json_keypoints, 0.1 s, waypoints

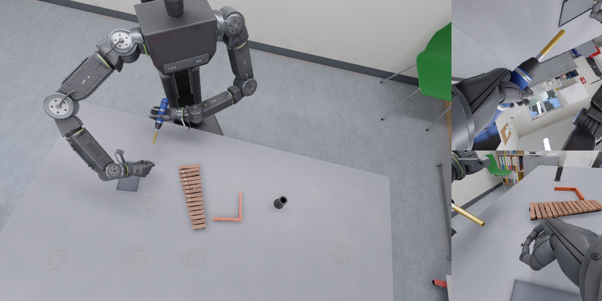R 362 -302 70, -58 26 -77, 56 82 -14, 0, tips 15 35 90, 16 45 91, 6 37 55, -8 35 49, -18 34 45. L 196 -210 191, -17 -83 53, 40 43 81, 0, tips 19 -48 102, 17 -58 103, 3 -37 105, -10 -42 100, -24 -45 91. Base. Camera 848 -154 1137, -35 19 -92, 37 93 5
{"right": {"points": [431.2, -333.3, 162.9, 356.3, -310.4, 71.4, 367.4, -294.0, 68.6], "thumb": [15.1, 34.6, 90.1], "index": [16.3, 45.1, 90.9], "middle": [5.7, 36.8, 55.1], "ring": [-8.4, 34.9, 49.1], "little": [-17.9, 34.0, 44.7]}, "left": {"points": [216.5, -110.1, 127.4, 199.6, -205.4, 199.0, 191.5, -214.0, 182.9], "thumb": [19.2, -48.2, 101.8], "index": [16.9, -57.7, 103.0], "middle": [2.8, -36.9, 104.8], "ring": [-10.0, -42.4, 100.4], "little": [-24.4, -44.8, 90.6]}, "base": [0.0, 0.0, 0.000]}

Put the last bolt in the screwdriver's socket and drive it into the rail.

{"right": {"points": [430.6, -333.1, 163.0, 356.0, -310.5, 71.3, 367.1, -294.1, 68.5], "thumb": [15.0, 36.2, 88.6], "index": [15.8, 42.6, 89.5], "middle": [5.7, 36.8, 55.8], "ring": [-8.4, 35.0, 48.8], "little": [-17.1, 34.2, 45.3]}, "left": {"points": [218.4, -110.6, 127.7, 201.4, -206.2, 199.0, 193.4, -214.7, 182.8], "thumb": [18.7, -65.1, 92.8], "index": [17.3, -49.9, 101.0], "middle": [3.5, -34.4, 103.2], "ring": [-10.0, -41.6, 100.3], "little": [-23.9, -44.2, 90.5]}, "base": [-0.2, -0.7, 0.001]}
